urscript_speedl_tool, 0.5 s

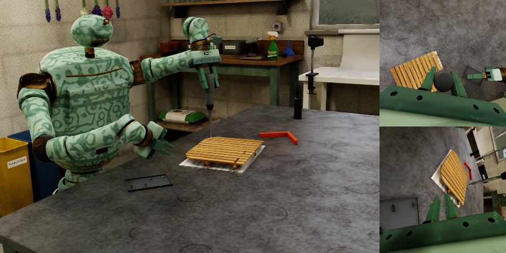R -91 450 1363, 54 54 65, 54 -81 23, 13. L 62 253 1450, 21 91 -37, -86 0 -50, 34. Base. Camera 1314, -1 26 96, 100 4 0

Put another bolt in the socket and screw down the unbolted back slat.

speedl(in_tool([0.000, -0.067, -0.024, 0.60, 0.12, -1.65]), a=5) # right
rq_move(234) # right
speedl(in_tool([-0.011, -0.217, 0.071, 0.10, 0.00, -0.21]), a=5) # left
rq_move(199) # left
set_base([0.000, 0.000, 0.000])
